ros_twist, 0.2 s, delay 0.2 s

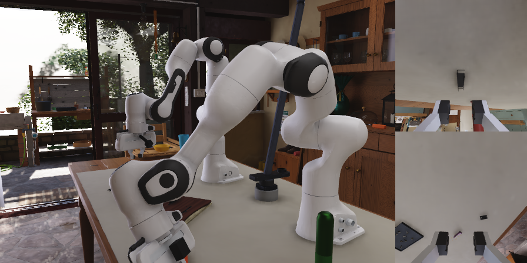R 470 -343 170, 1 0 -100, 94 35 1, 29. L 605 494 56, -33 39 -86, -77 -64 1, 26. Camera 863 1145 487, -42 -90 -14, -90 43 -1

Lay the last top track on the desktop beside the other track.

right_twist: {linear: {x: -0.001, y: -0.001, z: 0.000}, angular: {x: 0.00, y: 0.00, z: 0.00}}
right_gripper: {position: 0.029}
left_twist: {linear: {x: -0.005, y: 0.007, z: -0.015}, angular: {x: 0.00, y: 0.00, z: 0.00}}
left_gripper: {position: 0.026}
